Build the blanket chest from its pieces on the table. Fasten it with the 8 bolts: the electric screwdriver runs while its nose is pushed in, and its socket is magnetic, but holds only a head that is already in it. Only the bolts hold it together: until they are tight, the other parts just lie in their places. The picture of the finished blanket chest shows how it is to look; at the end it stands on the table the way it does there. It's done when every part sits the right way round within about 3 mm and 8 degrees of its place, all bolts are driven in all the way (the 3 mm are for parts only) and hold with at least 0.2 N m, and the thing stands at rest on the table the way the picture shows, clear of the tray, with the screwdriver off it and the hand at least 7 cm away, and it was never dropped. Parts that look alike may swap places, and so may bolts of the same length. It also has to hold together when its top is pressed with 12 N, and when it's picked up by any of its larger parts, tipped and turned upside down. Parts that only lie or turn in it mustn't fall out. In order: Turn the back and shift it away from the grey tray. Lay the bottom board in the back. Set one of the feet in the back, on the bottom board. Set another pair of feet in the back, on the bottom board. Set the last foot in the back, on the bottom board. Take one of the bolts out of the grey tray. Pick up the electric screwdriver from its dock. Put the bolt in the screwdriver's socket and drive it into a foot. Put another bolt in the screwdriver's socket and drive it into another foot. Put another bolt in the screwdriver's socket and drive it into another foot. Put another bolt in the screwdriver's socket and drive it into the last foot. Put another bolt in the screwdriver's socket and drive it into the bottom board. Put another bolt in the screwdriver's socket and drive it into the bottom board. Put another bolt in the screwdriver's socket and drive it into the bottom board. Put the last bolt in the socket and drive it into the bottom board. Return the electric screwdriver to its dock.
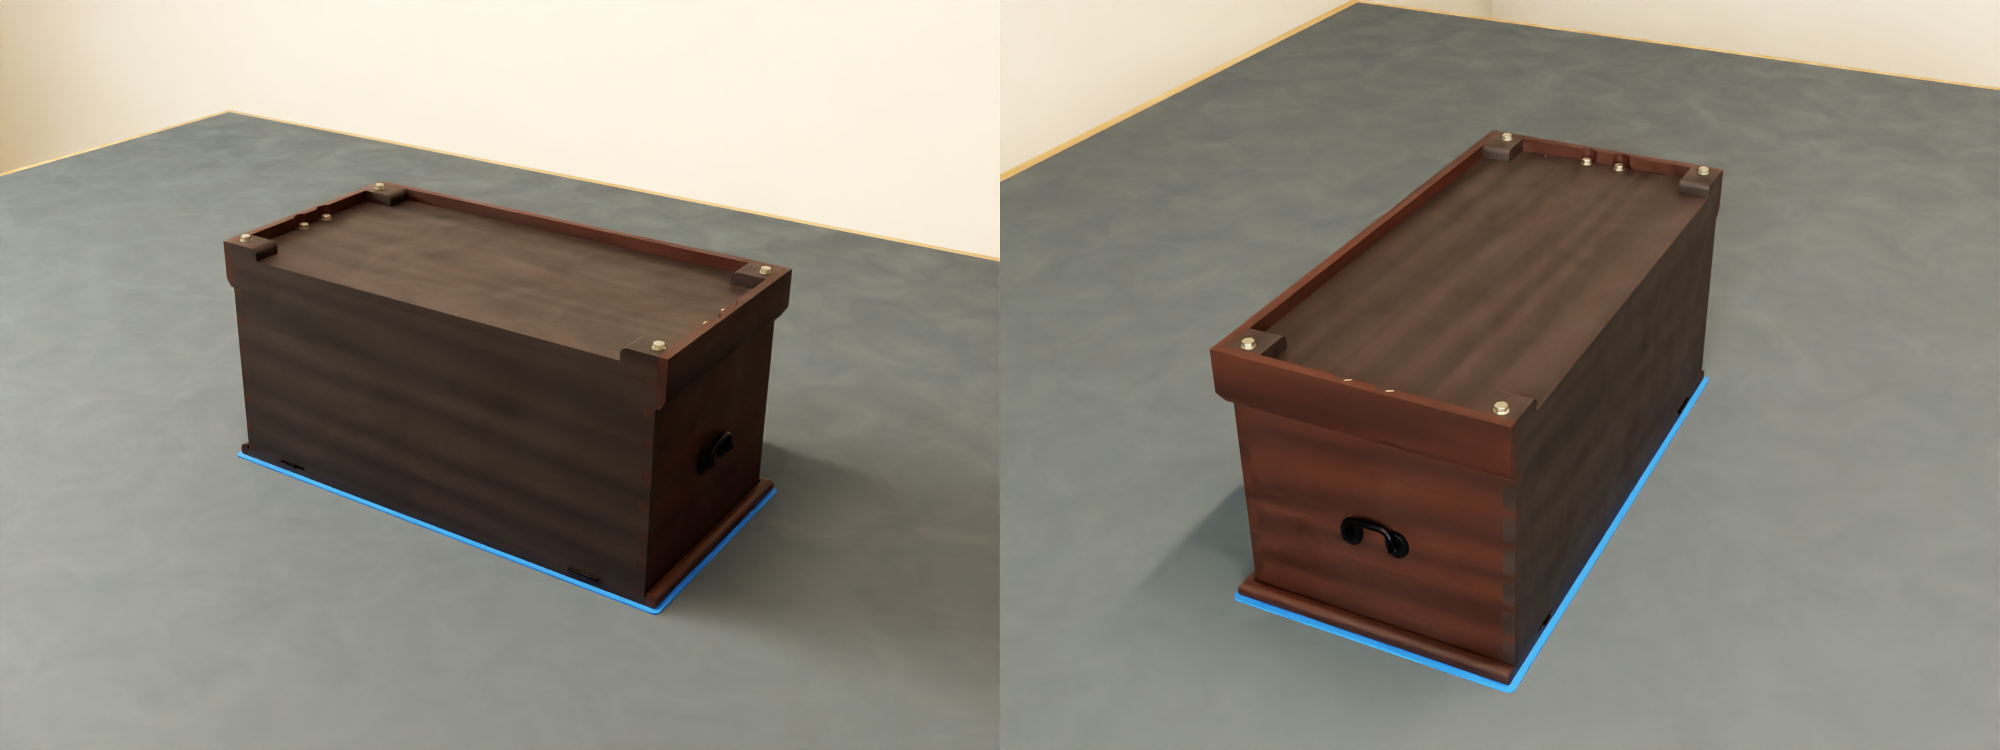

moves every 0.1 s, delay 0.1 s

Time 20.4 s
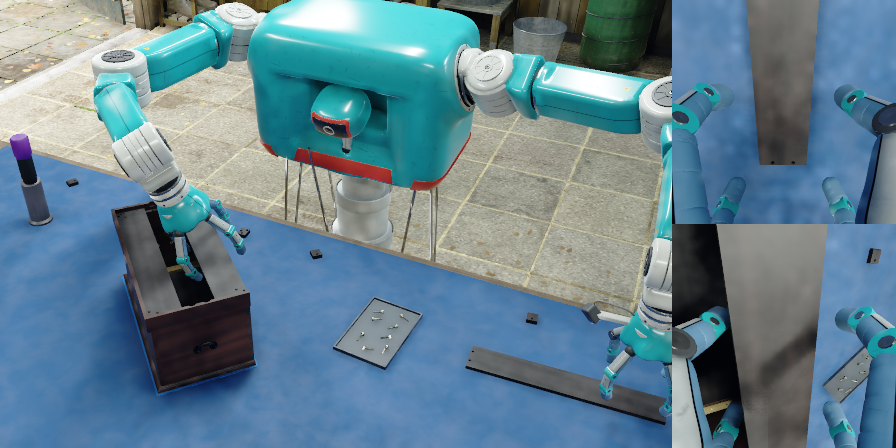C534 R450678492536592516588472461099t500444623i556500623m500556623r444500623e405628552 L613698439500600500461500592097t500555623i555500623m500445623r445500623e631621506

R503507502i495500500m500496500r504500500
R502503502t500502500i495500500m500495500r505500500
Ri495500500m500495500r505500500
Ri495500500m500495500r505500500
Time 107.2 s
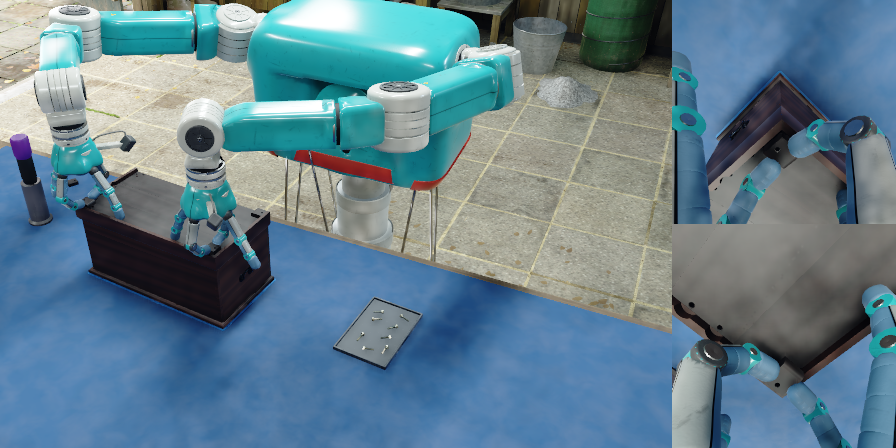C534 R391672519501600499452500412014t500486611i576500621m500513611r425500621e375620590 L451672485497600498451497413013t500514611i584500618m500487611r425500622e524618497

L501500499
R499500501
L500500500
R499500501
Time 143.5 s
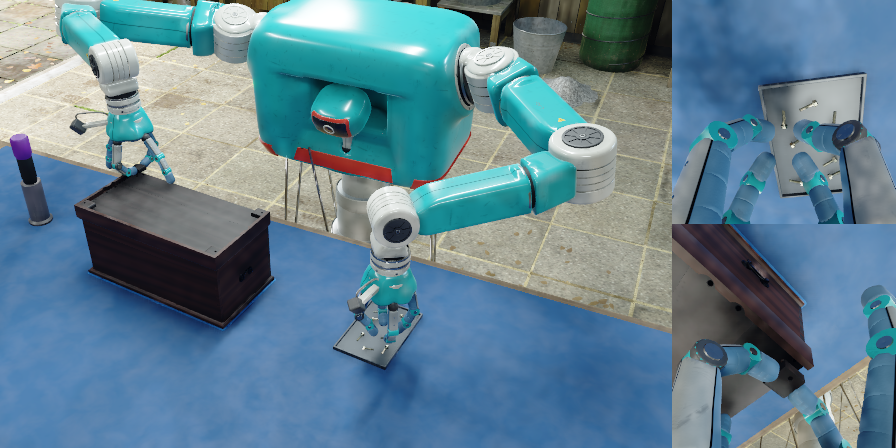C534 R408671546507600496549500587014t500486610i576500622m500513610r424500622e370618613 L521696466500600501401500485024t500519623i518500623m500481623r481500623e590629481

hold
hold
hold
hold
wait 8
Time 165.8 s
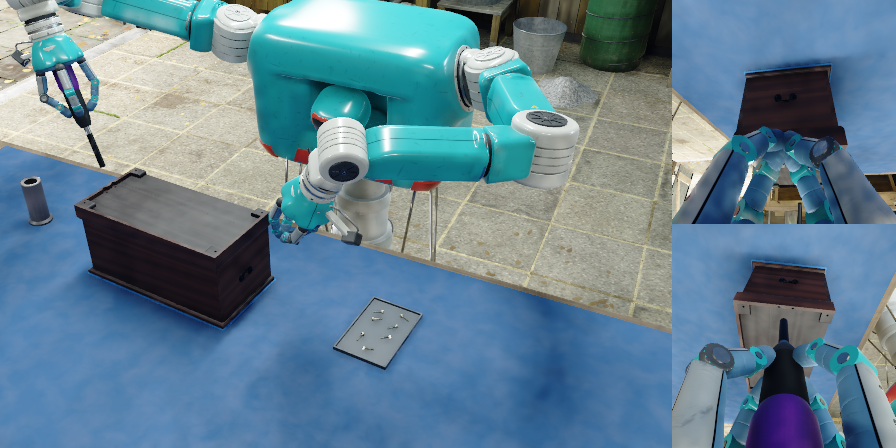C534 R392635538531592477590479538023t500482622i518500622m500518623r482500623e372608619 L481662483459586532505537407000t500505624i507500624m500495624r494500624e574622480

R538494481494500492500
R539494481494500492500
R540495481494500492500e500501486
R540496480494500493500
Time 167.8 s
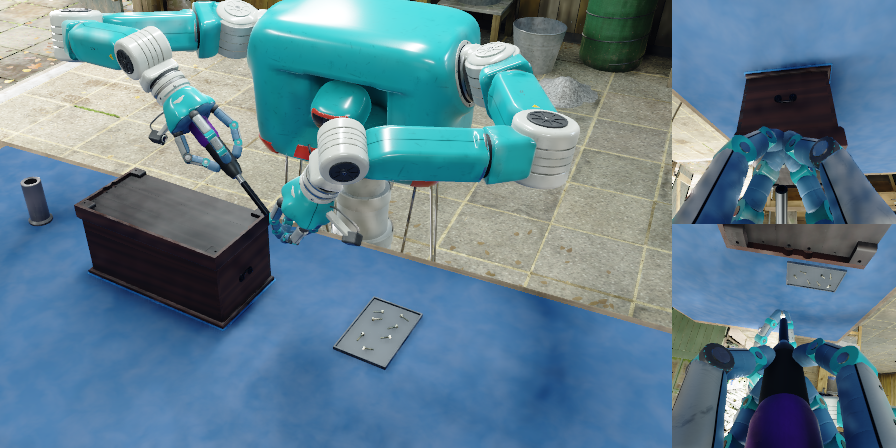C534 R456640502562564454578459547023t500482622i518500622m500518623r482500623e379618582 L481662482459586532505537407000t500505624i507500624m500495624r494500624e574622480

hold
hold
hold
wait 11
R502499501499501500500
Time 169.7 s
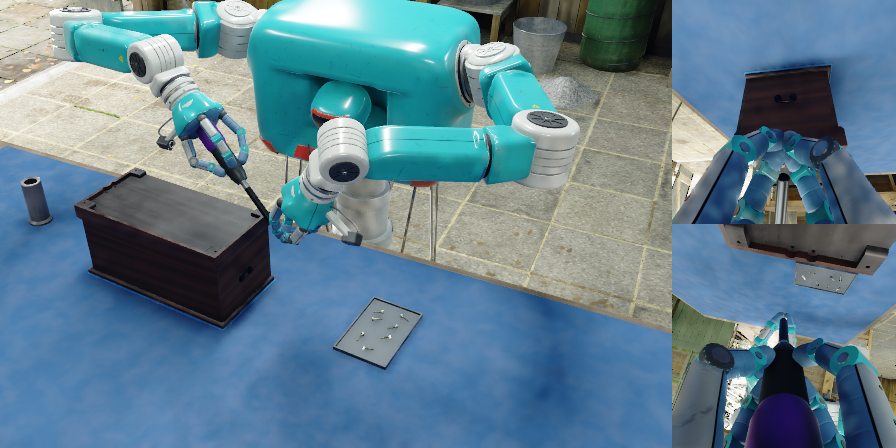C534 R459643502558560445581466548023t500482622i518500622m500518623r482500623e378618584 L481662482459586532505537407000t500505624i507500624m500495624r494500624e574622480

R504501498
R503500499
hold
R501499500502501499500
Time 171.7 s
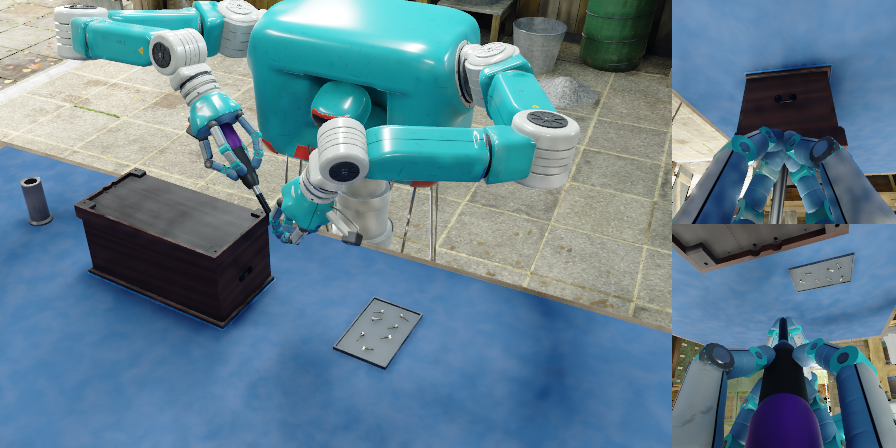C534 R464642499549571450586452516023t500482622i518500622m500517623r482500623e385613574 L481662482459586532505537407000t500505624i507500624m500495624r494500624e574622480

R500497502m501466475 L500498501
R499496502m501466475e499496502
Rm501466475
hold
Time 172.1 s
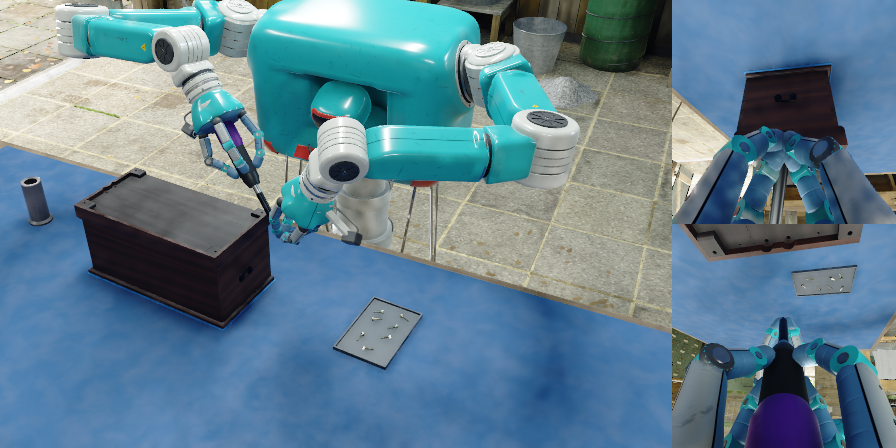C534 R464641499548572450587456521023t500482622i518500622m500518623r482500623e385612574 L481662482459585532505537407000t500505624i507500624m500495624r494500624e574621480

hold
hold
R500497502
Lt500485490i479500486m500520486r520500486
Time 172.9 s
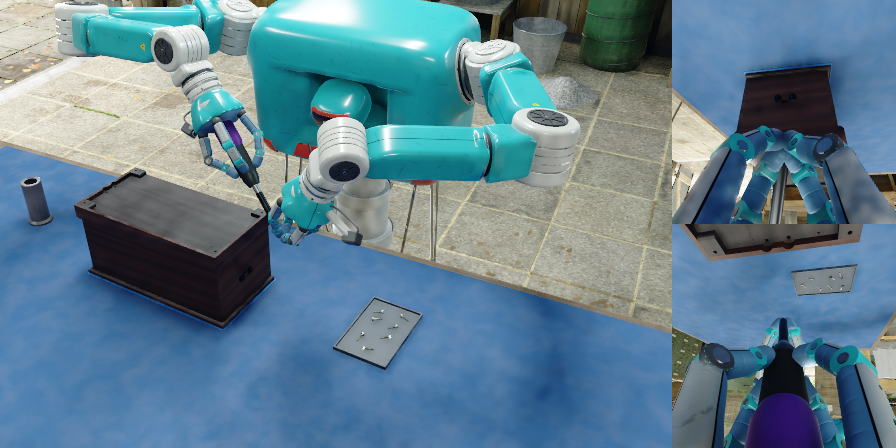C534 R464641499548572450587456521023t500482622i518500622m500518623r482500623e385612574 L481662482459586532505537407003t500509622i509500622m500493622r492500622e574621480

Rm501466475
Rm501466475 Lr495500501
Rm501466475 Lr498500501
Rm501466475
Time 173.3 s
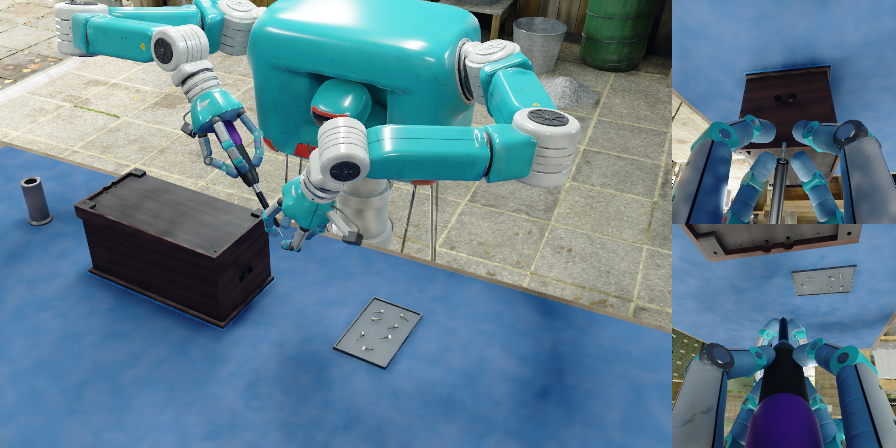C534 R464642500548572450587456521023t500482622i518500622m500518623r482500623e385612574 L481662482459586532505537407024t500519623i518500623m500482623r482500623e574621480

Rm501466475
Rm501466475
Rm501466475
Rm501466475
Rm501466475
Rm501466475
Rm501466475
Rm501466475
Rm501466475
Rm501466475
Rm501466475
Rm501466475
Rm501466475
Rm501466475
Rm501466475
Rm501466475
Rm501466475
Rm501466475
Rm501466475
Rm501466475
R499496502m501466475 L502498500
R498494503m501466475 L504498498
R496490503502501501500m501466475 L507499495
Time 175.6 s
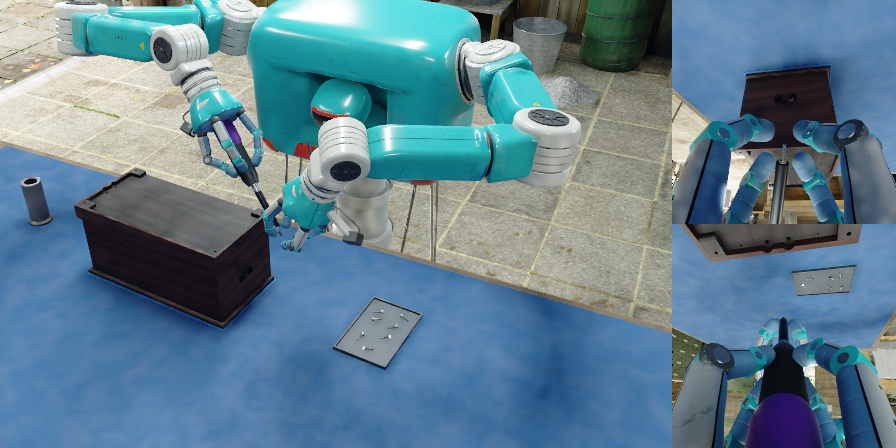C534 R464641500548572450587456521023t500482622i518500622m500518623r482500623e384611575 L482662482459586532505537407024t500519623i519500623m500481623r481500623e574621480

R494487502505502502500m501466475 L511501492499498498500
R491483497511505504500m501466475 L517506489499495495500
R489481492517509506500m501466475 L522512487499493493500
R489482486521513509500m501466475 L527520485498490489500
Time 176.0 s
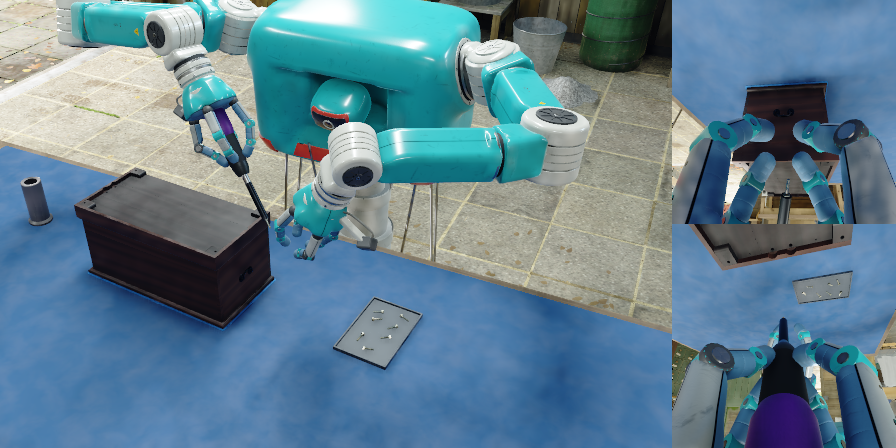C534 R459635499540582459591459507023t500482622i518500622m500517623r482500623e389605571 L489665477463588528514535407024t500519623i519500623m500481623r481500623e579621480

R489484480525516512500m501466475 L529526486497486486500
R490489476525517514500m501466475 L529531487496483484500
R492496476523517515500m501466475 L529535489495482483500
R494502479519516514500m501466475 L527536491494481484500
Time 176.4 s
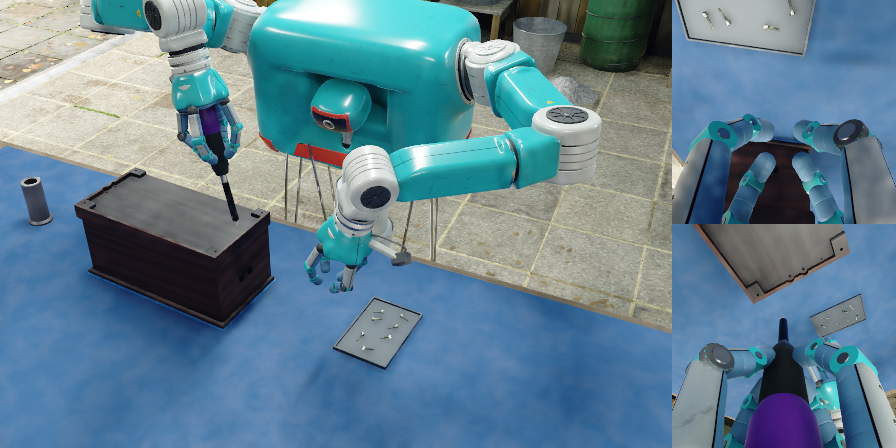C534 R454632489516598486594481472023t500482622i518500622m500517623r482500623e409595557 L502679470479597516543524413024t500519623i519500623m500481623r481500623e583621480

R496506482514513512500m501466475 L525534492493481485500
R497507489509508509500m501466475 L521529494493483487500
R498506495505504505500m501466475 L517524495494487490500
R498503498502502502500m501466475 L511516498495491493500
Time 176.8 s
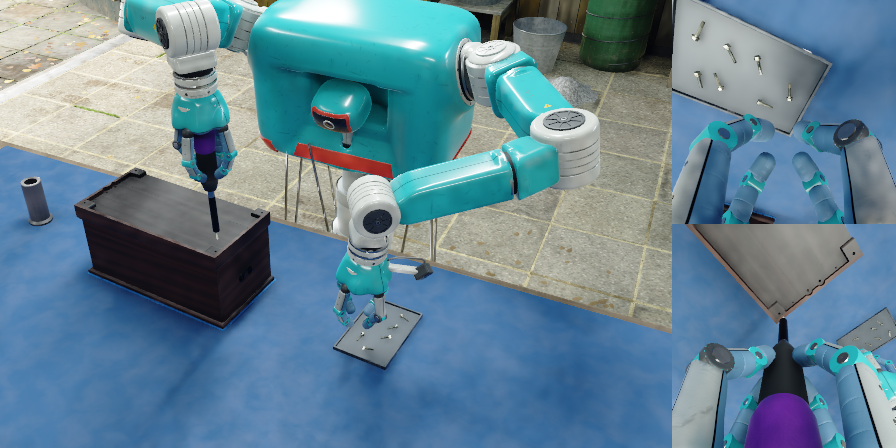C534 R452635484502600501591499458022t500482622i518500622m500517623r482500623e424596549 L512693467496600504566505425024t500519623i519500623m500481623r481500623e583623480

R500501499500501501500m501466475 L507509499497494496500
Rm501466475 L504503500498497498500
Rm501466475
Rm501466475
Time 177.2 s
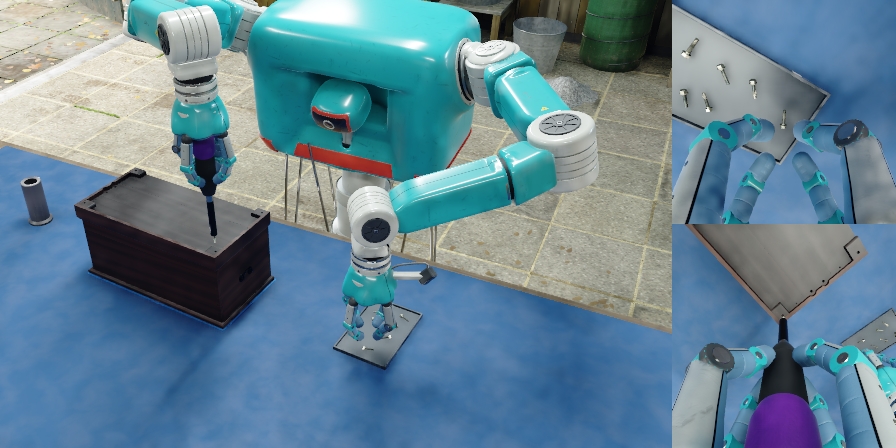C534 R452636483501600501590500457022t500482622i518500622m500517623r482500623e425596549 L514696466500600500570500429024t500519623i519500623m500481623r481500623e582623480

Rm501466475
Rm501466475
Rm501466475
Rm501466475r534499474
Rm501466475r534499474
Rm501466475r534499474
Rm501466475r534499474
Rm501466475r534499474
Ri467499476m501466475r534499474
Ri467499476m501466475r534499474
Ri466499476m501466475r534499474
Ri466499476m501466475r534499474
Ri466499476m501466475r534499474
Ri467499476m501466475r534499474
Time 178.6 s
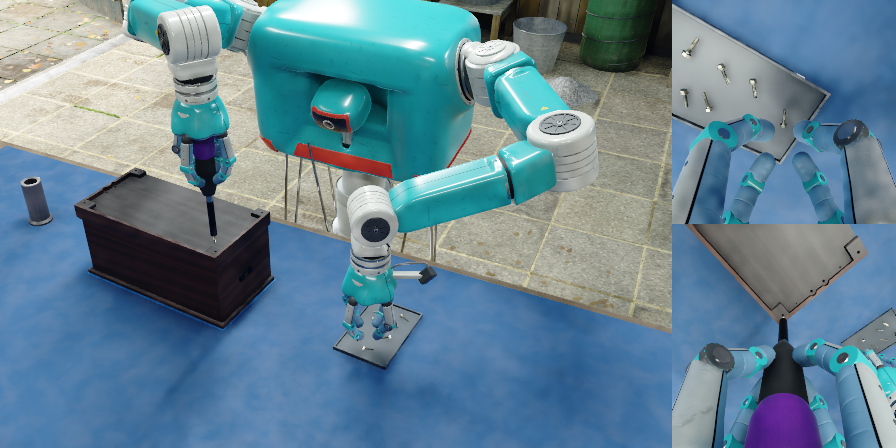C534 R452636483501600501590500457022t500482622i518500622m500517623r482500623e425596549 L514696466500600500570500429024t500519623i519500623m500481623r481500623e582623480

Ri467499476m501466475r534499474
Ri467499476m501466475r534499474
Ri467499476m501466475r534499474
Ri467499476m501466475r534499474
Ri467499476m501466475r534499474
Ri467499476m501466475r534499474
Ri467499476m501466475r534499474
Ri467499476m501466475r534499474
Ri467499476m501466475r534499474
Ri467499476m501466475r534499474
Ri467499476m501466475r534499474
Ri467499476m501466475r534499474
Ri467499476m501466475r534499474
Ri467499476m501466475r534499474
Ri467499476m501466475r534499474
Ri467499476m501466475r534499474
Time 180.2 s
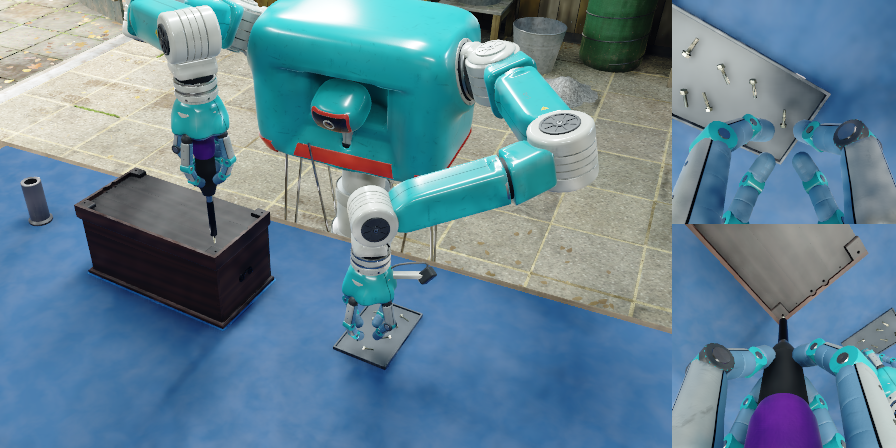C534 R452636483501600501590500457022t500482622i518500622m500517623r482500623e425596549 L514696466500600500570500429024t500519623i519500623m500481623r481500623e582623480

Ri467499476m501466475r534499474
Ri467499476m501466475r534499474
Ri467499476m501466475r534499474
Ri467499476m501466475r534499474
Ri467499476m501466475r534499474
Ri467499476m501466475r534499474
Ri467499476m501466475r534499474
Ri467499476m501466475r534499474
Ri467499476m501466475r534499474
Ri467499476m501466475r534499474
Ri467499476m501466475r534499474
Ri467499476m501466475r534499474
Ri467499476m501466475r534499474
Ri467499476m501466475r534499474
Ri467499476m501466475r534499474
R500498501i467499476m501466475r534499474 L501500500
R500502501i467499476m501466475r534499474 L505506500500502500500
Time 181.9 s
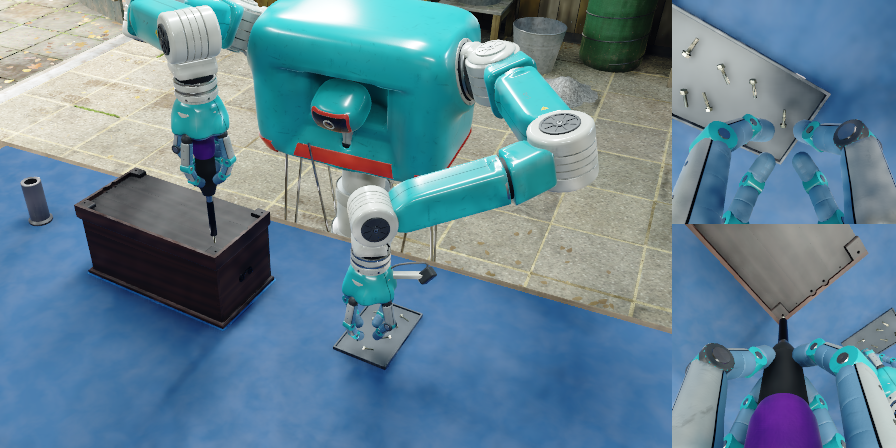C534 R452636483501600501590500457022t500482622i518500622m500517623r482500623e425596549 L514696466500600500570500429024t500519623i519500623m500481623r481500623e582623480

R500507500i467499476m501466475r534499474 L508513501500504500500
R500507500i467499476m501466475r534499474 L508517501500505500500
R501505501i467499476m501466475r534499474 L506517501
R500503501i467499476m501466475r534499474 L503513501500502500500
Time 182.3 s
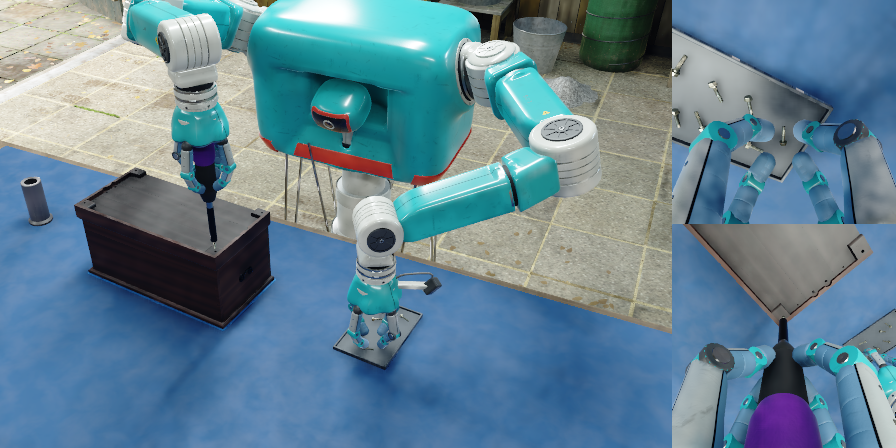C534 R452639483501600501590500457022t500482622i518500622m500517623r482500623e424598548 L516702466500600500567500426024t500519623i519500623m500481623r481500623e584626480

R500501501i467499476m501466475r534499474 L501508501
R500501501i467499476m501466475r534499474
R501501501i467499476m501466475r534499474 L501500501
Ri467499476m501466475r534499474
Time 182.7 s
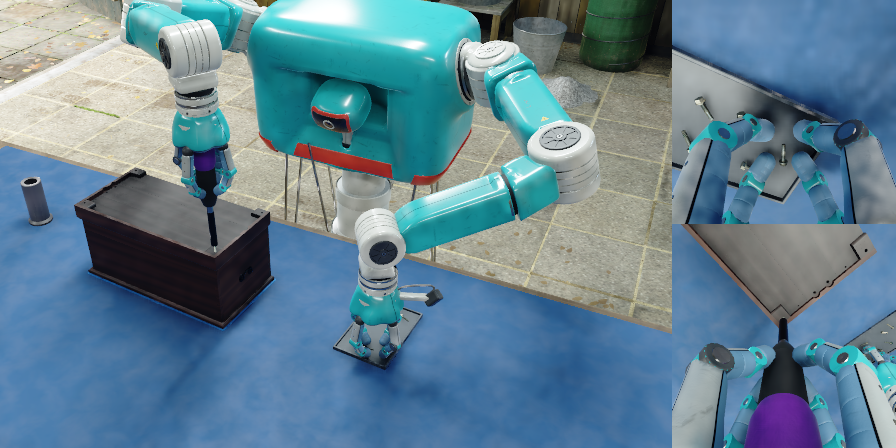C534 R452641483501600501590499457022t500482622i518500622m500517623r482500623e423599548 L517706466500600500566500424024t500519623i519500623m500481623r482500623e584628480

Ri467499476m501466475r534499474 Lr499500500
Ri467499476m501466475r534499474
Ri467499476m501466475r534499474
Ri467499476m501466475r534499474 Lr499500501
Ri467499476m501466475r534499474
R500498501i467499476m501466475r534499474 Lt500496501i496500501m500504501r504500501
R500500501i467499476m501466475r534499474
R500501501i467499476m501466475r534499474 Lt500495500i495500500m500504500r505500500
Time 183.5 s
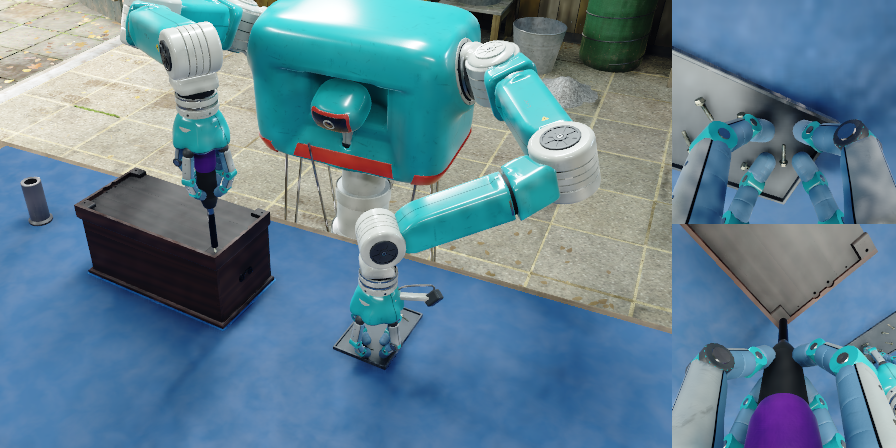C534 R452641483501600501590500457022t500482622i518500622m500517623r482500623e423599548 L517706466500600500566500424024t500518623i518500623m500481623r482500623e584628480

R501502501i467499476m501466475r534499474 L501500501t500494500i494500500m500506500r506500500
R501503501i467499476m501466475r534499474 Lt500494500i494500500m500506500r506500500
R501505501i467499476m501466475r534499474e500500501 Lt500495500i495500500r505500500
R500506501i467499476m501466475r534499474 Lt500494500i494500500m500506500r506500500
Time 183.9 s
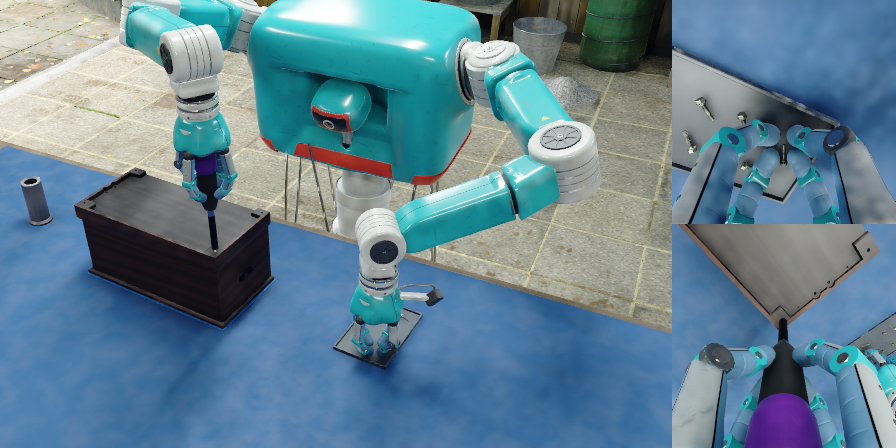C534 R452643483501600501590499457022t500482622i518500622m500517623r482500622e423599548 L517706466500600500566500424009t500511624i512500624m500488624r489500624e584628480

R500505500i467499476m501466475r534499474 Lt500494500i494500500m500506500r506500500
R500505500i467499476m501466475r534499474 Lt500495500i494500500m500506500r506500500
Ri467499476m501466475r534499475 Lt500496499i495500499m500505499r505500499
Ri467499476m501466475r534499475 Lt500491495i488500493m500512493r512500493
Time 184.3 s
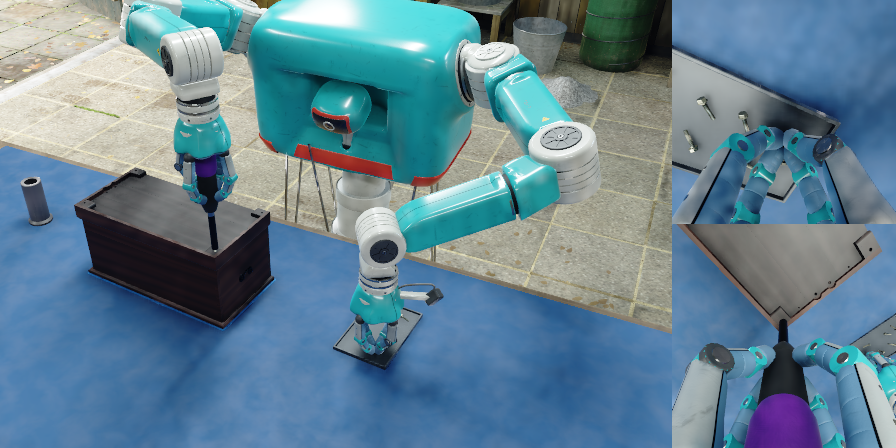C534 R452643483501600500590499457022t500482622i518500622m500517623r482500622e423599548 L517705466500600500566500424002t500507625i508500625m500492624r492500625e584628480

R500505501i467499476m501466475r534499474 Lt500485491i480500487m500519487r520500487
Ri467499476m501466475r534499474 Lt500482489i475500483m500523484r524500483
Ri467499476m501466475r534499474 L500500501t500482489
R500505500i467499476m501466475r534499474 L500498501
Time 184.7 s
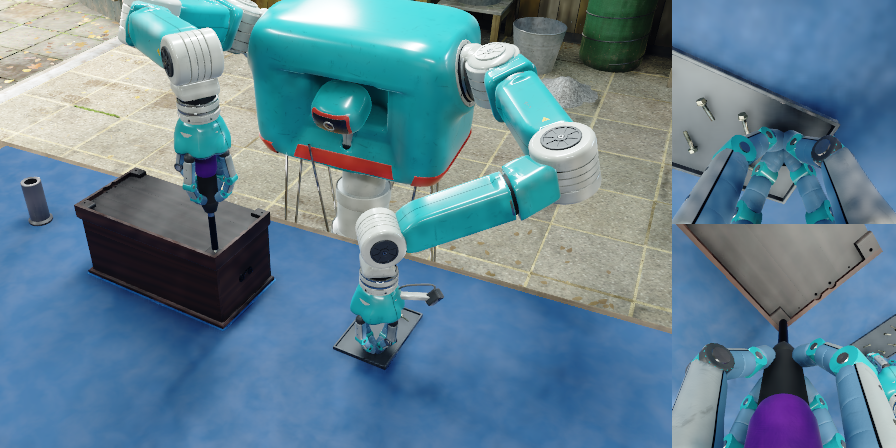C534 R452644483501600500590499457022t500482622i518500622m500517623r482500622e422599549 L517706466500600500566500424000t500506624i506500624m500495623r495500623e584629480

Ri467499476m501466475r534499474 L500495501
Ri467499476m501466475r534499475 L500490500
R500505501i467498476m501466475r534499475 L500482500
Ri467498476m501466475r534499475 L500478500
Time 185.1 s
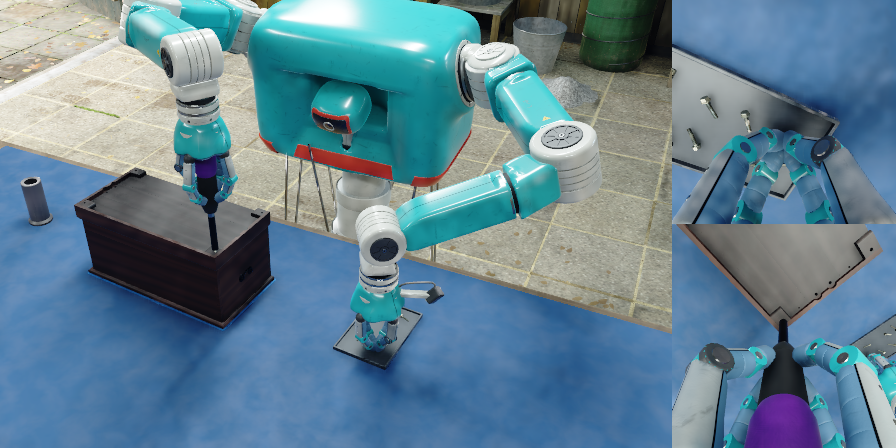C534 R452644483501600501590499457022t500482622i518500622m500517623r482500622e422600549 L517703466500600500566500425000t500506624i506500624m500495623r495500623e584627480

Ri467498476m501466475r534499475 L500478500
R500505500i467498476m501466475r534499475 L500481500
Ri467498476m501466475r534498475 L500488500
Ri467498476m501466475r534498475
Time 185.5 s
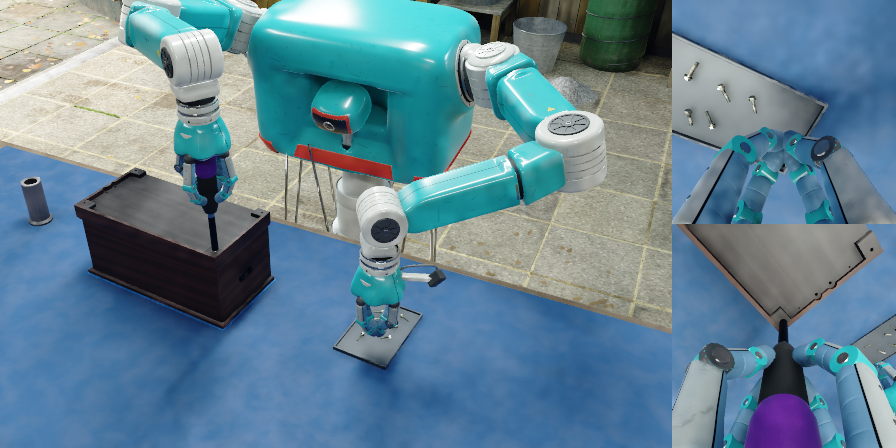C534 R452644483501600500590499457022t500482622i518500622m500517623r482500622e422600549 L517696466500600500566500424000t500506624i506500624m500495623r495500623e585623481

Ri467498476m501466475r534498475
R500505501i467498476m501466475r534498475
Ri467498476m501466475r534498475
Ri467498476m501466475r534498475
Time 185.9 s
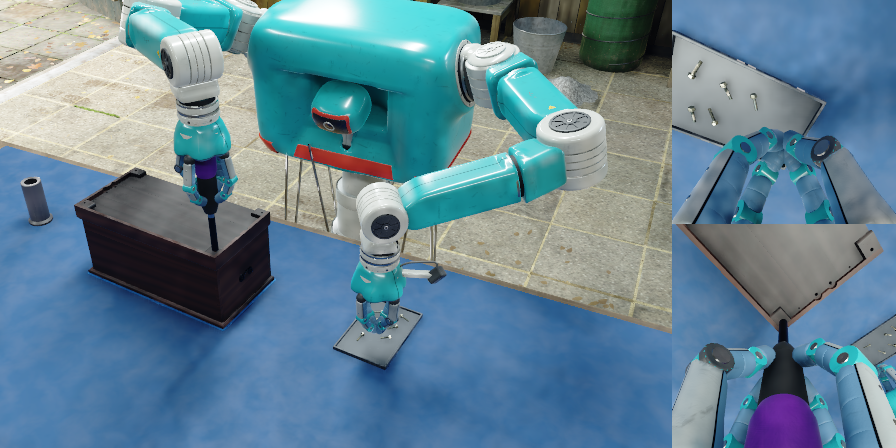C534 R452644483501600501590499457022t500482622i518500622m500517623r482500622e422600548 L517695466500600500566500424000t500506624i506500624m500495623r495500623e585623481

R500505500i467498476m501466475r534498475
Ri467498476m501466475r534498475
R500505501i467498476m501466475r534498475
Ri467498476m501466475r534498475
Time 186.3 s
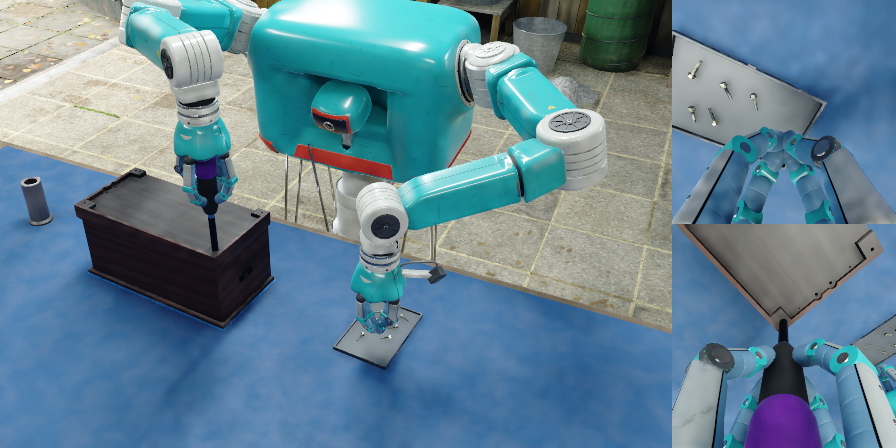C534 R452644483501600501590499457022t500482622i518500622m500517623r482500622e422600548 L517695466500600500566500424000t500506624i506500624m500495623r495500623e585623481

R500505501i467498476m501466475r534498475
Ri467498476m501466475r534498475
Ri467498476m501466475r534498475
R500505500i467498476m501466475r534498475
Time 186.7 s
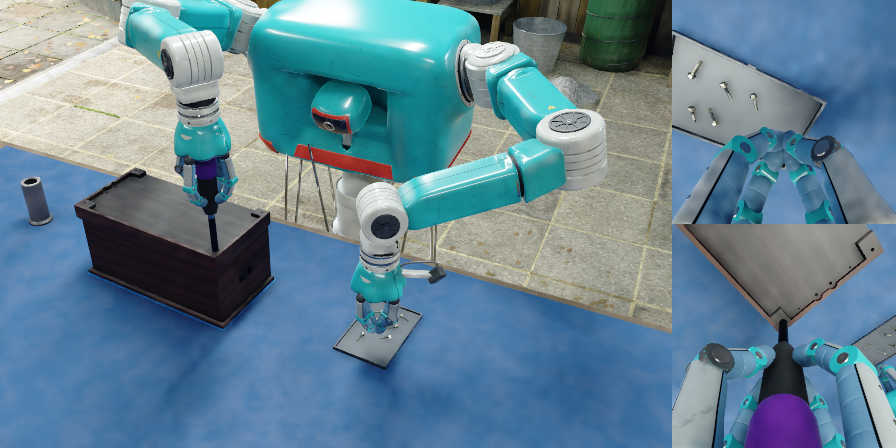C534 R452644483501600500590499457022t500482622i518500622m500517623r482500622e422600549 L517695466500600500566500424000t500506624i506500624m500495623r495500623e585623481

Ri467498476m501466475r534498475
Ri467498476m501466475r534498475
Ri467498476m501466475r534498475
Ri467498476m501466475r534498475
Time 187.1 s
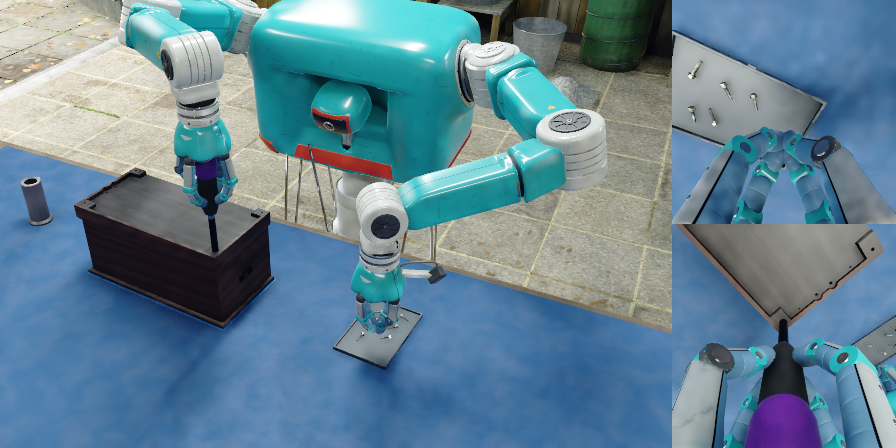C534 R452644483501600501590499457022t500482622i518500622m500517623r482500622e422600548 L517695466500600500566500424000t500506624i506500624m500495623r495500623e585623481

Ri467498476m501466475r534498475
Ri467498476m501466475r534498475
Ri467498476m501466475r534498475
Ri467498476m501466475r534498475
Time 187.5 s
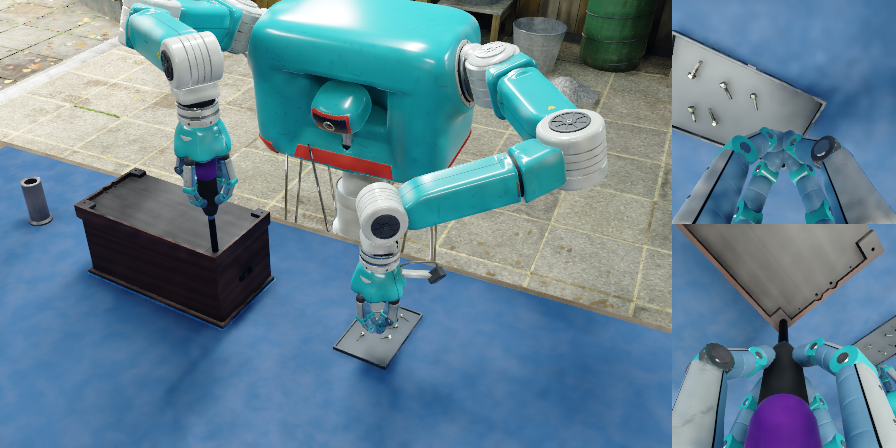C534 R452645483501600501590499457022t500482622i518500622m500517623r482500622e422600548 L517695466500600500566500424000t500506624i506500624m500495623r495500623e585623481

Ri467498476m501466475r534498475
Ri467498476m501466475r534498475
R500504501i467498476m501466475r534498475
Ri467498476m501466475r534498475
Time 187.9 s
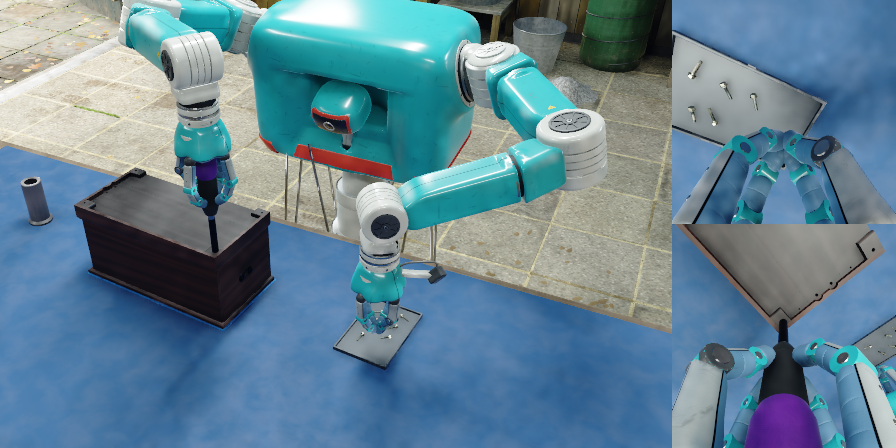C534 R452645483501600501591499458022t500482622i518500622m500517623r482500622e422600548 L517695466500600500566500424000t500506624i506500624m500495623r495500623e585623481

Ri467498476m501466475r534498475
Ri467498476m501466475r534498475
Ri467498476m501466475r534498475
Ri467498476m501466475r534498475
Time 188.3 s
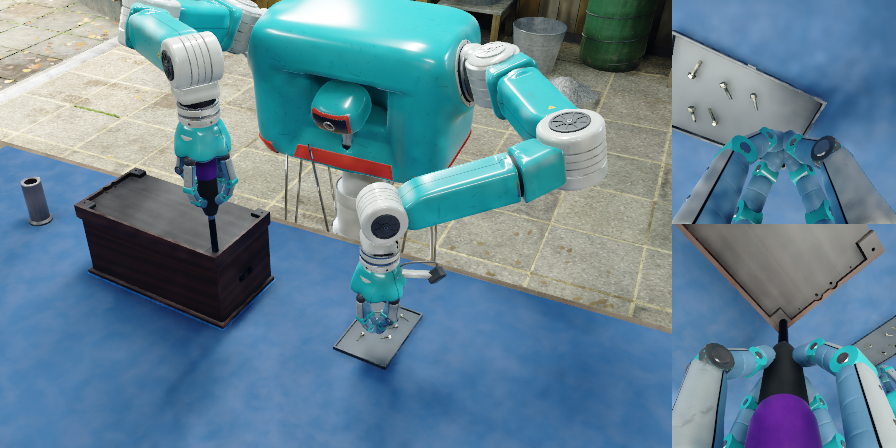C534 R452645483501600501590499457022t500482622i518500622m500517623r482500622e422600548 L517695466500600500566500424000t500506624i506500624m500495623r495500623e585623481

Ri467498476m501466475r534498475
Ri467498476m501466475r534498475
Ri467498476m501466475r534498475
Ri467498476m501466475r534498475
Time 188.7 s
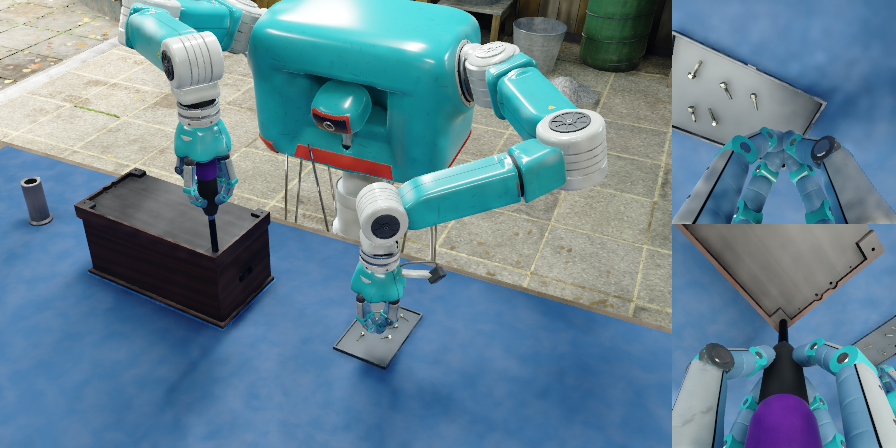C534 R452645483501600500590499457022t500482622i518500622m500517623r482500622e422600548 L517695466500600500566500424000t500506624i506500624m500495623r495500623e585623481

Ri467498476m501466475r534498475
Ri467498476m501466475r534498475
Ri467498476m501466475r534498475
Ri467498476m501466475r534498475
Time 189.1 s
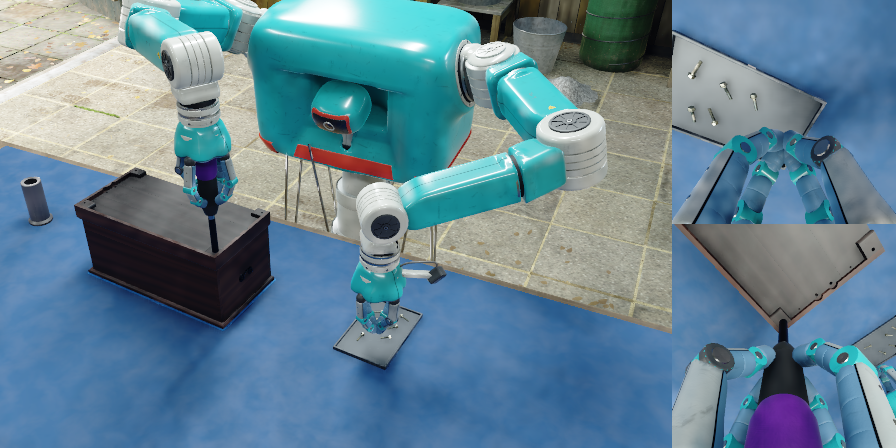C534 R452645483501600500590499457022t500482622i518500622m500517623r482500622e422600548 L517695466500600500566500424000t500506624i506500624m500495623r495500623e585623481

Ri467498476m501466475r534498475
Ri467498476m501466475r534498475
Ri467498476m501466475r534498475
Ri467498476m501466475r534498475
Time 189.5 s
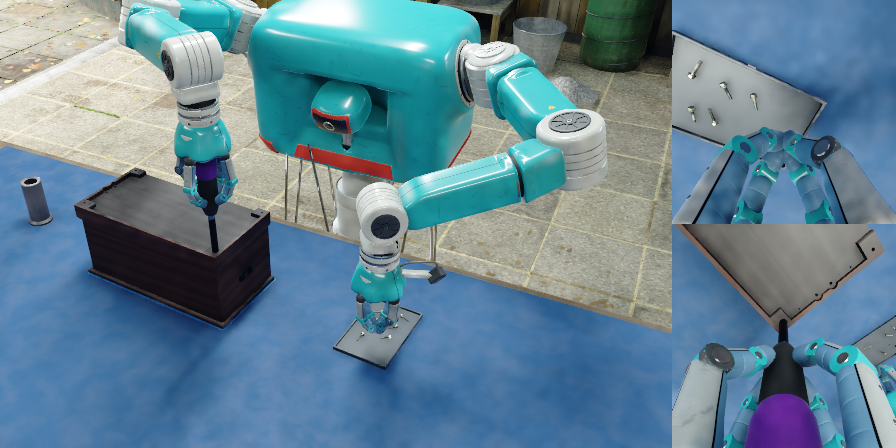C534 R452645483501600500590499457022t500482622i518500622m500517623r482500622e422600548 L517695466500600500566500424000t500506624i506500624m500495623r495500623e585623481

Ri467498476m501466475r534498475
Ri467498476m501466475r534498475
Ri467498476m501466475r534498475
Ri467498476m501466475r534498475
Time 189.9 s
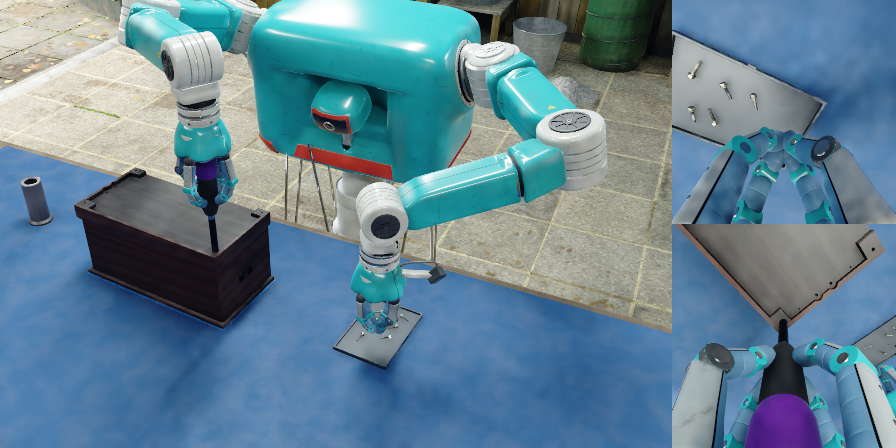C534 R452645483501600500590499457022t500482622i518500622m500517623r482500622e422600548 L517695466500600500566500424000t500506624i506500624m500495623r495500623e585623481

Ri467498476m501466475r534498475
Ri467498476m501466475r534498475
Ri467498476m501466475r534498475
Ri467498476m501466475r534498475
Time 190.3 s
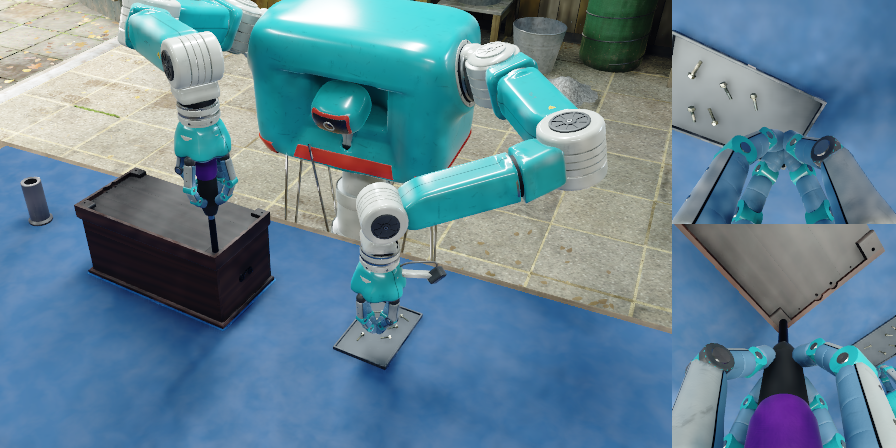C534 R452645483501600500590499457022t500482622i518500622m500517623r482500622e422600548 L517695466500600500566500424000t500506624i506500624m500495623r495500623e585623481

Ri467498476m501466475r534498475
Ri467498476m501466475r534498475
Ri467498476m501466475r534498475
Ri467498476m501466475r534498475
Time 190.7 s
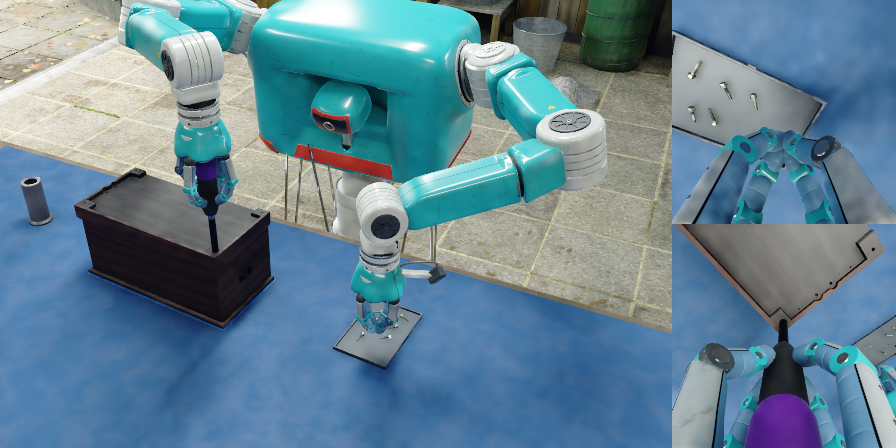C534 R452645483501600500590499457022t500482622i518500622m500517623r482500622e422600548 L517695466500600500566500424000t500506624i506500624m500495623r495500623e585623481

Ri467498476m501466475r534498475
Ri467498476m501466475r534498475
Ri467498476m501466475r534498475
R500503501i467498476m501466475r534498475 L499497501500500501500
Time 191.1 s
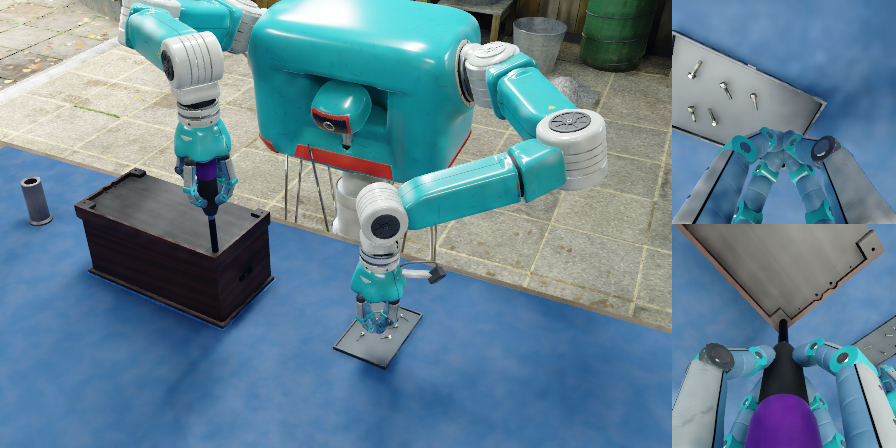C534 R452645483501600500590499457022t500482622i518500622m500517623r482500622e422600548 L517695466500600500566500424000t500506624i506500624m500495623r495500623e585623481

R500501501i467498476m501466475r534498475 L495493503500500503500
R500497501i467498476m501466475r534498475 L490488506501501505500
R499492501500500498500i467498476m501466475r534498475 L483481510501501508500
R498486502499500495500i467498476m501466475r534498475 L476474514501502511500
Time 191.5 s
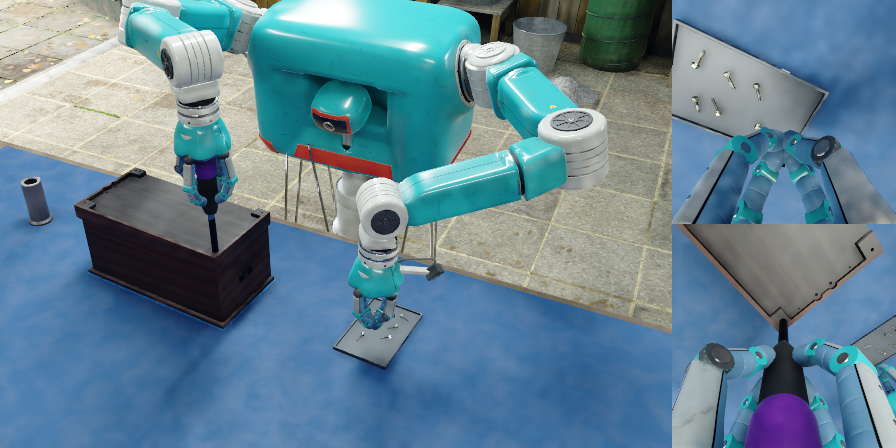C534 R452644483501600501590499457023t500482622i518500622m500517623r482500622e422600549 L515692467496600501565503424000t500506624i506500624m500495623r495500623e586622481

R495477505498500488500t500524485i467498476m501466475r534498475 L470469518502503514500e499490501
R493475509497500481500i467498476m501466475r534498475e471500513 L467466520502503516500
R490482510495500472500i467498476m501466475r534498475 L465465521502503516500e496494500
R489493510495500467500i467498476m501466475r534498475 L465468520502503516500
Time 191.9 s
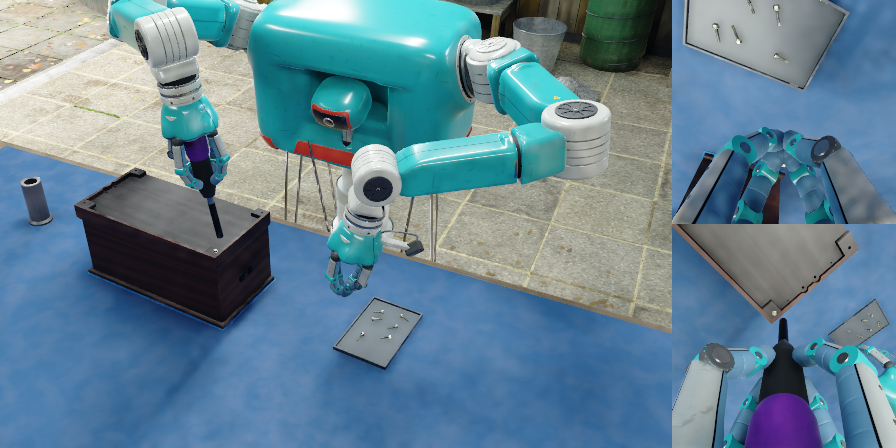C534 R450636486524597497588477458023t500482622i518500622m500517623r482500622e409601554 L500678476474596505559520422000t500506624i506500624m500495623r495500623e585619481

R492496510494500465500i467498476m501466475r534498475 L465466517502502516500
R498504511494500467500i467498476m501466475r534498475e461538522 L471471517502502514500
R502509508495500474500i467498476m501466475r534498475 L478478513501502511500
R504509504497500481500i467498476m501466475r534498475 L485484509500501508500
